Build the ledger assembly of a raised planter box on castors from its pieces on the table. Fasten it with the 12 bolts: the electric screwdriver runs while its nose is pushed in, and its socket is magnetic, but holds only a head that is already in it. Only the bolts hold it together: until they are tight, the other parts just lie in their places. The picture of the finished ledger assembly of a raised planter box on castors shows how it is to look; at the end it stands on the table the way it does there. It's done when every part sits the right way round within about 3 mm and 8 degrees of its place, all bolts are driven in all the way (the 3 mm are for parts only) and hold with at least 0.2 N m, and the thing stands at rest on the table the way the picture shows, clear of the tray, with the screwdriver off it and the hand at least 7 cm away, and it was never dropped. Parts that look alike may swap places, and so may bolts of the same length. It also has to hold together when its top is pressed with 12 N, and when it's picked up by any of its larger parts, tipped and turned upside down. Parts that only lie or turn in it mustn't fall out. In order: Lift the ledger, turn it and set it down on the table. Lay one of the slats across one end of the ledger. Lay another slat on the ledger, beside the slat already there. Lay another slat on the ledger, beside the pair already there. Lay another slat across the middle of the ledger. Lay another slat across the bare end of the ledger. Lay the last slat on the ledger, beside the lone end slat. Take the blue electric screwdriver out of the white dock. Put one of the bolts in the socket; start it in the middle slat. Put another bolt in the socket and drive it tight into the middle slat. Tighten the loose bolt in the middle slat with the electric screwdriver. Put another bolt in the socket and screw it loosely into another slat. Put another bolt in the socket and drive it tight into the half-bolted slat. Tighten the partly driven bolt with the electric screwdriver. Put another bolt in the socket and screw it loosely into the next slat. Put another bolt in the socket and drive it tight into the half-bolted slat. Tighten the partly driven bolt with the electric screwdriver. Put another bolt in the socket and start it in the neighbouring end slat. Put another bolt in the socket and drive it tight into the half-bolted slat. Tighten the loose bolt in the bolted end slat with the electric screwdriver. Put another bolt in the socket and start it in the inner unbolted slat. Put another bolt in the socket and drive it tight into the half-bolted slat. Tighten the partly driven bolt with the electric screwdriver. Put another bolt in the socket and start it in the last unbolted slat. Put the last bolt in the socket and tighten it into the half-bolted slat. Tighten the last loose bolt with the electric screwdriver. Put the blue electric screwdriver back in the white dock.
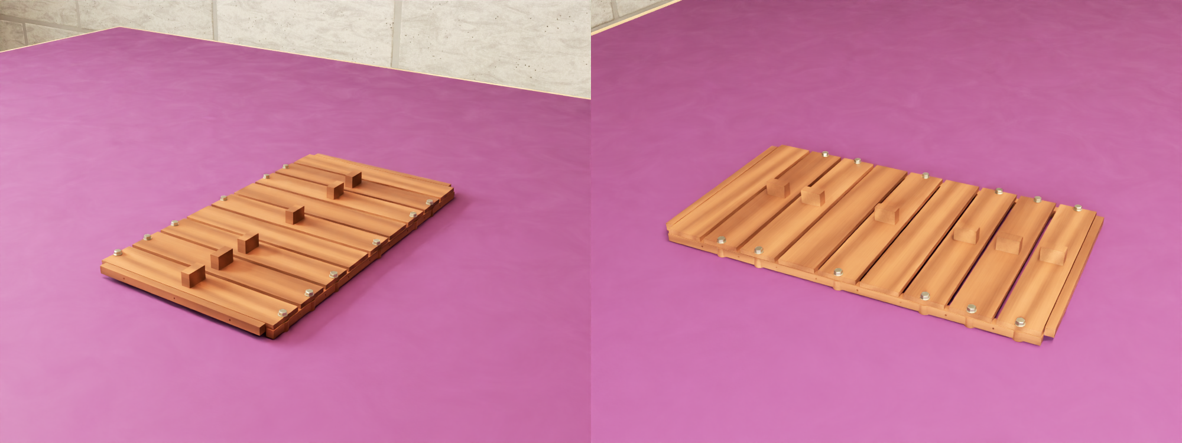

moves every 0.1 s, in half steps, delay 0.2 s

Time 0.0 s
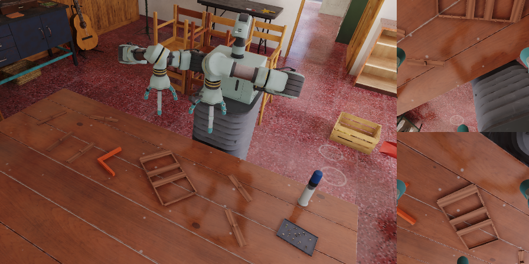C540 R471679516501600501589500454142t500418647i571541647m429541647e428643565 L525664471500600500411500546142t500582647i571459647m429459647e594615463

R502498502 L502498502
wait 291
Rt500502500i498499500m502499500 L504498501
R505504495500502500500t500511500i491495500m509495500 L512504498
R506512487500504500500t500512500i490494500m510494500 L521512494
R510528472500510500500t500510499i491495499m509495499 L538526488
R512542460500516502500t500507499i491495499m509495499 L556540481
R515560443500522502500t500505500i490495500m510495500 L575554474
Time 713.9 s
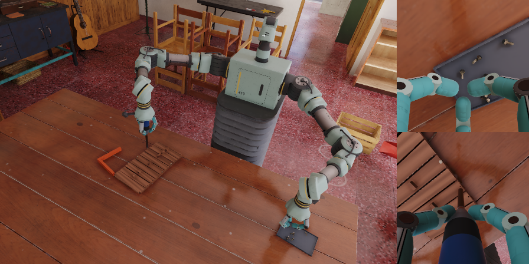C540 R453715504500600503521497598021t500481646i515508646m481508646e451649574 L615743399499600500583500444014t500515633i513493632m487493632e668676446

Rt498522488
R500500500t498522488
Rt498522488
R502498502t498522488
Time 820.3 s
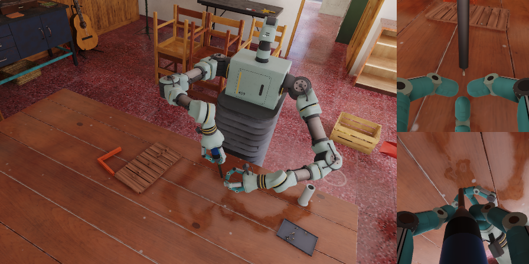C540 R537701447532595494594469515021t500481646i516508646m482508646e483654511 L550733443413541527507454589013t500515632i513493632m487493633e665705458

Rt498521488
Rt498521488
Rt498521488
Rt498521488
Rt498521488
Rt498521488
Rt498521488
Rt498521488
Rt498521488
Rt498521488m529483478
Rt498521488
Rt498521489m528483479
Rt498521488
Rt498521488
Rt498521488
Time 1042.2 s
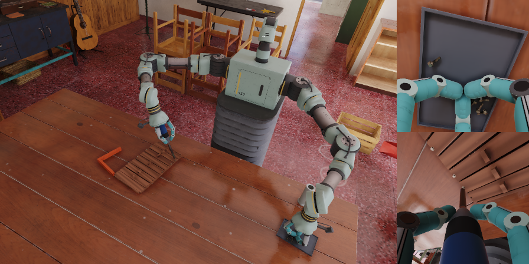C540 R480719495537589474525518595021t500482646i517509646m483508646e451660581 L621750389500600500511500401002t500510632i507496631m492495631e663671443

Rt498519490 Lm505505496
Rt498519489m527484480 Li497502498
Rt498519489 Lm504504497
Rt498519490 Li497501499
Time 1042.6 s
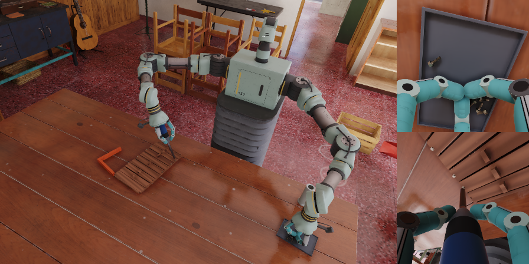C540 R480719495537589474525518595021t500482646i517509646m483508646e451660581 L621750389500600500512500401001t500510632i506497630m493495631e663670443

Rt498519490m528484480 Lt500497498m503504497
Rt498519490 L502500502i498501499
Rt498519490 L504500499
Rt498519489 L510498498i499500499m502504497
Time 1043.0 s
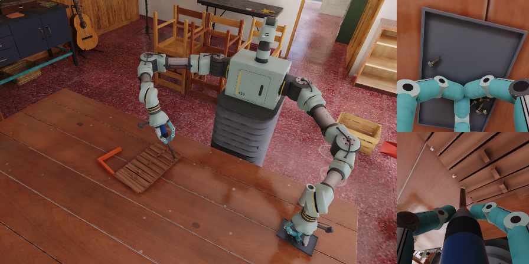C540 R480719495537589474525518595021t500482646i517509646m483508646e451660581 L621750389500600500512500401001t500510632i506497631m493495632e663670443

Rt498519489 L516498497
Rt498519490 L522498496m502504498
Rt498519490 L523498494m503505497
Rt498519490 L523498494i498501499
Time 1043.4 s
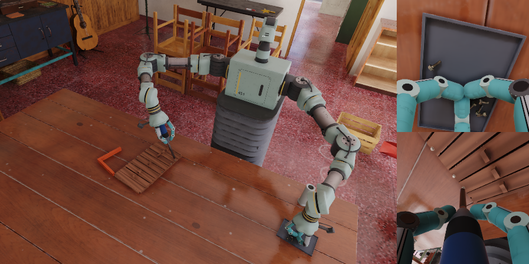C540 R480719495537589474525518595021t500482646i517509646m483508646e451660581 L623750389500600500511500401001t500510632i506496631m493495631e663670443

Rt498519489 L521498494
Rt498519489 Lt500499499i499500500m501502499
Rt498519490 L508500499t500501500i501500500m500499500
Rt498519490 Lt500502500i502499500m498499500
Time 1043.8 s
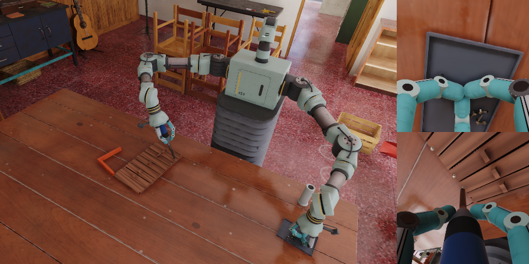C540 R480719495537589474525518595021t500482646i517509646m483508646e451660581 L627750387500600500512500401001t500510632i506496631m493495631e665670444

Rt498519490 L502498502t500501500i501500500m499500500
Rt498519489 Lt500501500i501499500m499499500
Rt498519489 Lt500502500i504498500m497498500
Rt498519490 Lt500503501i504497501m497498501
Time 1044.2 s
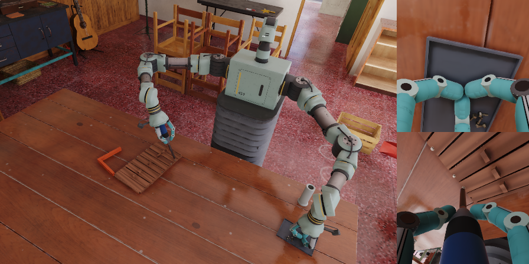C540 R480719495537589474525518595021t500482646i517509646m483508646e451660581 L627750387500600500511500401004t500511632i507496631m492494631e665671444

Rt498519490 Li504498502m497499501
Rt498519490
Rt498519489 Lt500501500i502499501m498500501
Rt498519489 L500494502
Rt498519490 L500490502
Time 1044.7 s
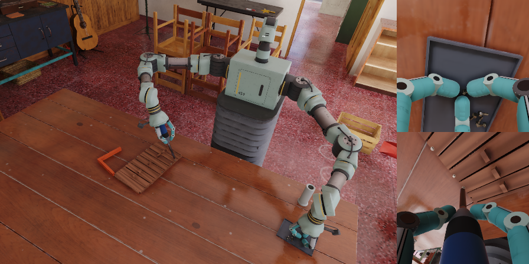C540 R480719495537589474525518595021t500482646i517509646m483508646e451660581 L627750387500600500512500401012t500514633i512493632m488493632e665670444

Rt498519490 L500480502500488500500
Rt498519490 L500472500500472500500
Rt498519490 L498468500500440502500
Rt498519489 L496472499500410500500
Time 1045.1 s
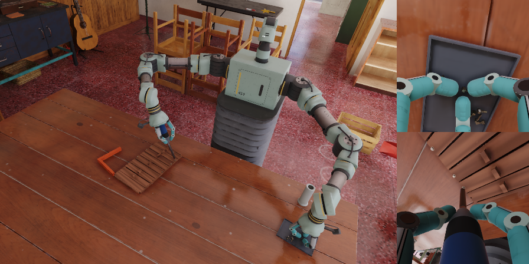C540 R480719495537589474525518595021t500482646i517509646m483508646e451660581 L627748387500600500515500401014t500515632i513493633m487493633e665670444

Rt498519489 L493476497500388500500
Rt498519490 L493478497500382500500
Rt498519490 L493480497500394500500
Rt498519490 L496484499500414500500
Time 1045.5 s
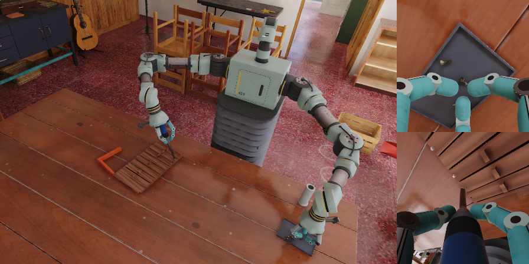C540 R480719495537589474525518595021t500482646i517509646m483508646e451660581 L626744386500600500562500422014t500515632i513493633m487493633e665668444

Rt498519490 L498490498500446500500
Rt498519489 L500494500
Rt498519489
Rt498519490
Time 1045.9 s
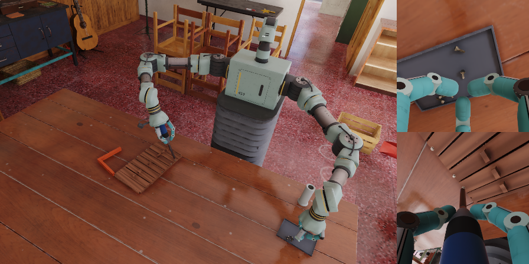C540 R480719495537589474525518595021t500482646i517509646m483508646e451660581 L625742385500600500591500459014t500515632i513493633m487493633e664669443

Rt498519490
Rt498519490
Rt498519490
Rt498519490
Rt498519489
Rt498519489
Rt498519490
Rt498519490
Rt498519490
Rt498519490
Rt498519490
Rt498519489
Rt498519489
Rt498519490
Rt498519490
Rt498519490
Rt498519490
Rt498519490
Rt498519490
Rt498519490
Rt498519489
Rt498519489
Rt498519490
Rt498519490
Rt498519490
Rt498519490
Rt498519490
Rt498519490
Rt498519489
Rt498519489
Rt498519490i473487482
Rt498519490
Rt498519490
Rt498519490
Rt498519490
Rt498519490
Rt498519490
Rt498519490
Rt498519490
Rt498519490
Rt498519490
Rt498519490
Rt498519490
Rt498519490
Rt498519490
Rt498519490
Rt498519490
Rt498519490
Rt498519490i472488482
Rt498519490
Rt498519490
Rt498519489
Rt498519489
Rt498519490
Rt498519490
Rt498519489m527484480
Rt498519489
Rt498519490
Rt498519490m528484480
Rt498519490
Rt498519489
Rt498519489
Rt498519490
Rt498519490
Rt498519490
Rt498519489
Rt498519489
Rt498519489
Rt498519490
Rt498519490
Rt498519490
Rt498519490
Rt498519489
Rt498519489
Rt498519489
Rt498519490
Rt498519490
Rt498519490
Rt498519490
Rt498519489
Rt498519489
Rt498519489
Rt498519489
Rt498519490
Rt498519490
Rt498519490
Rt498519489
Rt498519489
Rt498519489
Rt498519489
Rt498519490
Rt498519490
Rt498519490
Rt498519489
R502490502t498519489
R504482501t498519489
R511472494502504500500t498519489
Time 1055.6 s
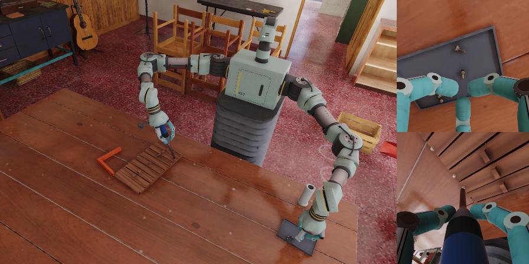C540 R480719495537589474525518595021t500482646i517509646m483508646e451660581 L625742385500600500592500460014t500515632i513493633m487493633e664669443

R520464487506510499500t498519490
R538460470512520496500t498519489
R554460457517528495500t498519489
R568462444521536494500t498519489e508478412 L500508502500498500500
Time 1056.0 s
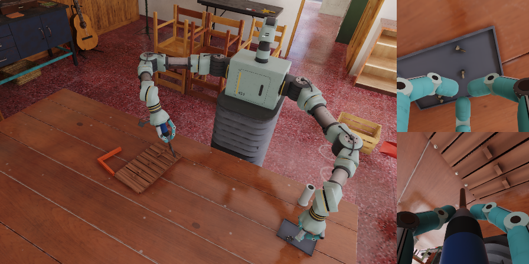C540 R481716494537589474527517595021t500482646i517509646m483508646e451659580 L625742385500600500592500460014t500515632i513493633m487493633e664669443

R577464439523540494500t498519489 L498520502500496500500
R580466434525542492500t498519489 L498532502500494500500
R582468434525544492500t498519489 L498538502
R580468434525544494500t498519489 L500534502500496500500
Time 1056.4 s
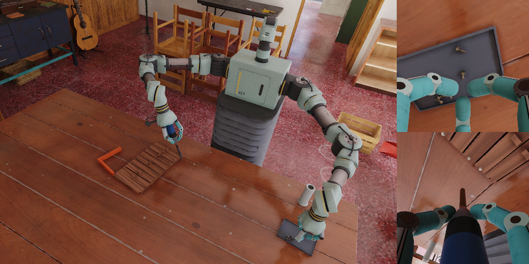C540 R491710485535591477545505589021t500482646i517509646m483508646e452656567 L625743385500600500592500461014t500515632i513493633m487493633e663669443

R580466432523546494500t498519490 L500528502
R580466434523544494500t498519490 L500518502
R580470434521546494500t498519489 L501512504
R581470436522544496500t498519489 L501508504
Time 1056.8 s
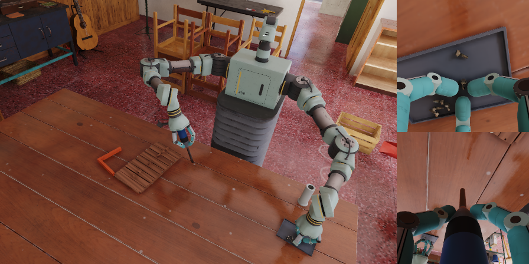C540 R505706473534592483566490574021t500482646i517509646m483508646e457653549 L624750385500600500593500463014t500515632i513493633m487493633e661672443

R582470434522546496500t498519490 Lt500498501i498501501m501501501
R582468432524546496500t498519490 L503506504500500500500t500499500i498500500m502501500
R580468432524546498500t498519490m528485480 Lt500497499i496502498m504502498
R573470439522542498500t498519490 Lt500495498i494503496m507504496
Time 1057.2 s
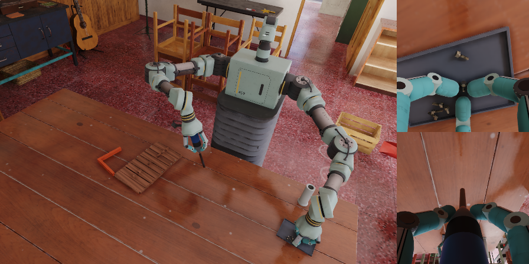C540 R519701462532594486583479552021t500482646i517509646m483508646e465650531 L624750385500600500593500463012t500514632i512493632m488493632e661673443

R564472447518538499500t498519490
R550478461512530498500t498519489 Li496502498
R534482472508520499500t498519489 Lt500500502i499501501m501500501
R518488487504512499500t498519489
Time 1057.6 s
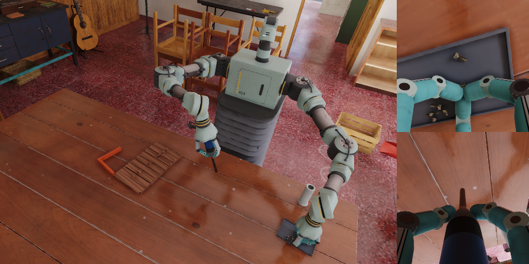C540 R532697451530595492593472525021t500482646i517509646m483508646e478646517 L625751385500600500593500463001t500509629i508496629m493496629e661673443

Rt498519490 Lt500500501
Rt498519490i473487481 Li498501500
Rt498519490 Lt500499501m502501500
Rt498519490
